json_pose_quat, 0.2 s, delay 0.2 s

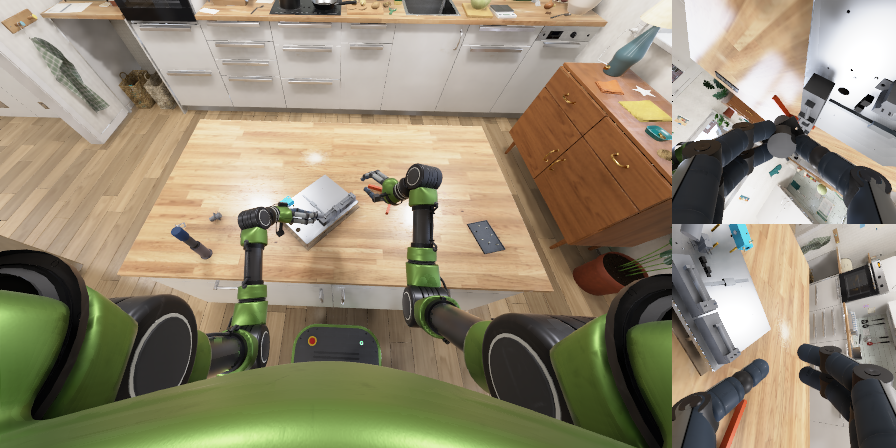R 641 -90 238, 62 65 -43, 46 14 88, 26, tips 0 -22 145, 12 21 147, -12 21 147. L 554 116 148, 29 -82 -49, 69 53 -50, 15, tips 0 17 145, 12 -16 147, -12 -15 147. Base. Camera 100 3 876, 50 2 -87, 4 -100 0
{"right": {"position": [0.641, -0.090, 0.238], "rotation": [0.140, 0.405, 0.742, 0.516], "gripper": 0.026, "thumb": [0.000, -0.022, 0.145], "index": [0.012, 0.021, 0.147], "middle": [-0.012, 0.021, 0.147]}, "left": {"position": [0.554, 0.116, 0.148], "rotation": [0.308, 0.267, 0.820, -0.402], "gripper": 0.015, "thumb": [0.000, 0.017, 0.145], "index": [0.012, -0.016, 0.147], "middle": [-0.012, -0.015, 0.147]}, "base": [0.000, 0.000, 0.000]}

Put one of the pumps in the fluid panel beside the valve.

{"right": {"middle": [-0.012, 0.020, 0.147]}, "left": {"position": [0.549, 0.139, 0.141], "rotation": [0.223, 0.452, 0.841, -0.196], "gripper": 0.001, "thumb": [0.000, 0.009, 0.142], "index": [0.012, -0.009, 0.145], "middle": [-0.012, -0.008, 0.145]}}
